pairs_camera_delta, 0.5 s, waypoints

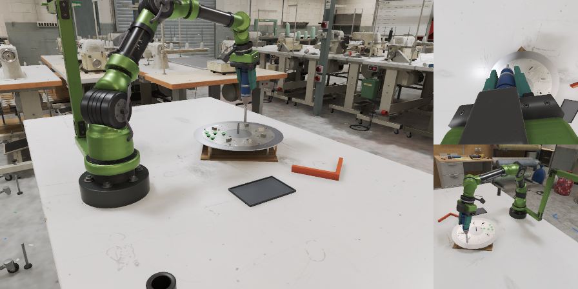R 113 -219 1154, 17 83 54, 77 23 -60, 37. Camera 401, 1 -94 -35

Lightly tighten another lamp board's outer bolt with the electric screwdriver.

position x=+0 y=-1 z=+0 grip=-36
